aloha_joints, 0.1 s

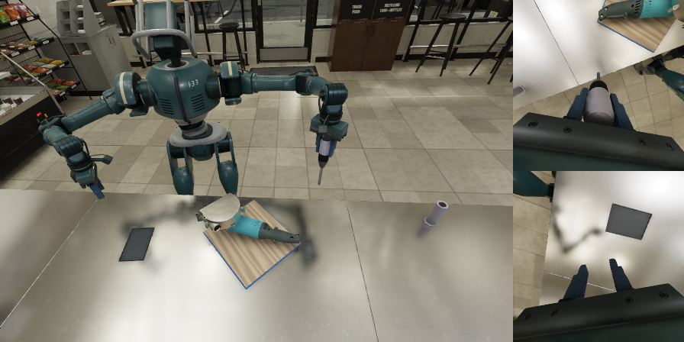R joints 55 68 -49 115 -98 102 -68, 400 -329 981, 1 0 -100, 94 33 1, 40. L joints 97 70 -80 76 -91 106 -42, 462 504 1083, 0 -1 -100, -75 -66 0, 38. Torso joints 417. Base. Camera 1115 197 1618, -74 7 -67, 14 99 -6
[1.687, 1.228, -1.402, 1.332, -1.596, 1.847, -0.741, 0.34, 0.967, 1.180, -0.862, 1.999, -1.715, 1.781, -1.183, 0.36, 0.417, 0.000, 0.000, 0.000]

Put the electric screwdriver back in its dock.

[1.688, 1.226, -1.400, 1.259, -1.621, 1.847, -0.816, 0.00, 0.966, 1.181, -0.861, 2.000, -1.715, 1.779, -1.184, 0.36, 0.417, 0.000, 0.000, 0.000]
